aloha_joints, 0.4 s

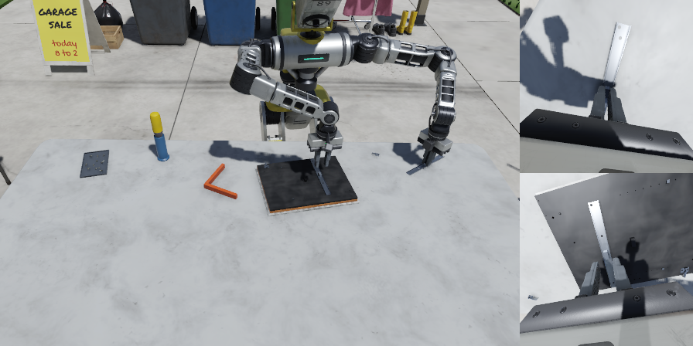R joints 102 14 -113 96 -80 70 74, 418 -22 83, 0 -1 -100, 6 -100 1, 24. L joints 68 78 -86 101 -98 74 -40, 388 411 17, 0 0 -100, 90 43 0, 7. Torso joints 342. Base. Camera 1444 -389 978, -74 11 -66, 14 99 0
[1.192, 1.354, -1.495, 1.767, -1.708, 1.299, -0.702, 0.06, 1.785, 0.253, -1.973, 1.674, -1.393, 1.217, 1.288, 0.22, 0.342, 0.000, 0.000, 0.000]

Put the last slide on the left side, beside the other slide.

[1.205, 1.362, -1.483, 1.781, -1.703, 1.324, -0.699, 0.00, 1.786, 0.253, -1.973, 1.675, -1.393, 1.217, 1.288, 0.22, 0.342, 0.000, 0.000, 0.000]
